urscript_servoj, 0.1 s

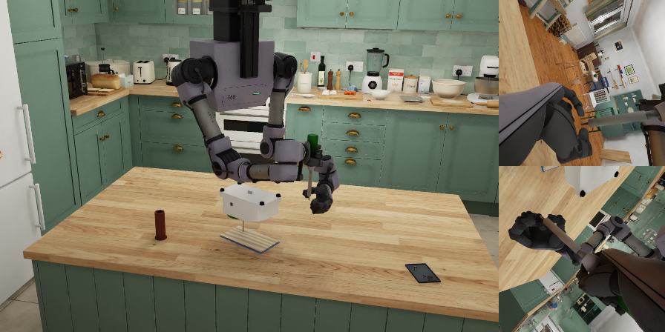R joints 23 -9 83 -112 108 2, 472 62 386, 37 92 -14, -89 31 -32, 0, tips 33 78 94, 26 110 122, 5 36 68, -10 31 66, -25 27 67. L joints -5 -6 102 71 -62 33, 448 0 244, -7 -99 12, -92 11 37, 11, tips 16 -28 108, 22 -64 110, 5 -44 74, -11 -40 66, -27 -38 59. Torso joints 581. Base. Camera 1509 -1100 901, -74 58 -33, 62 79 1
servoj([0.4080, -0.1536, 1.4536, -1.9524, 1.8779, 0.0317]) # right
rq_move(255) # right
set_thumb([0.033, 0.078, 0.094]) # right
set_index([0.026, 0.110, 0.122]) # right
set_middle([0.005, 0.036, 0.068]) # right
set_ring([-0.010, 0.031, 0.066]) # right
set_little([-0.025, 0.027, 0.067]) # right
servoj([-0.0837, -0.1083, 1.7763, 1.2472, -1.0899, 0.5820]) # left
rq_move(226) # left
set_thumb([0.016, -0.028, 0.108]) # left
set_index([0.022, -0.064, 0.110]) # left
set_middle([0.005, -0.044, 0.074]) # left
set_ring([-0.011, -0.040, 0.066]) # left
set_little([-0.027, -0.038, 0.059]) # left
set_torso([0.581])
set_base([0.000, 0.000, 0.0000])

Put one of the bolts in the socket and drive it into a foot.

servoj([0.4199, -0.1573, 1.4682, -1.9514, 1.8876, 0.0603]) # right
set_index([0.026, 0.110, 0.121]) # right
set_middle([0.005, 0.043, 0.057]) # right
set_ring([-0.012, 0.040, 0.049]) # right
set_little([-0.027, 0.038, 0.045]) # right
servoj([-0.0837, -0.0941, 1.7609, 1.2588, -1.0838, 0.5683]) # left
rq_move(225) # left
set_thumb([0.016, -0.027, 0.108]) # left
set_index([0.023, -0.064, 0.109]) # left
set_little([-0.027, -0.038, 0.060]) # left
set_base([0.000, 0.000, -0.0003])
